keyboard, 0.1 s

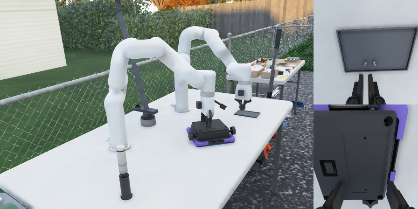R 233 571 1327, -6 100 -1, 14 -1 -99, 72. L 532 612 1642, -5 100 -7, 80 0 -61, 8. Camera 677, -2 32 95, 100 7 0

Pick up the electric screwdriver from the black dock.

-
